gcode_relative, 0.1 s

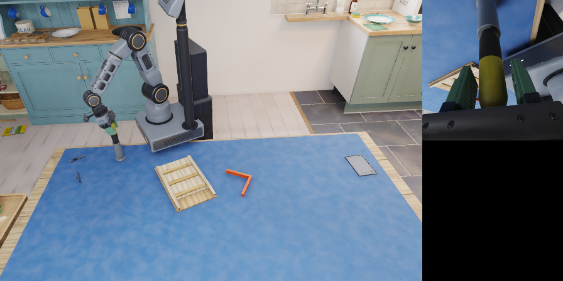R 335 114 194, -28 12 -95, -41 -91 1, 48. Base. Camera 454 1475 1085, -35 -71 -61, -89 46 -3

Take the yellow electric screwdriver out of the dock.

G91 G1 X0.1 Y-0.5 Z0.0 A0.0 B0.0 C0.0 S12.7
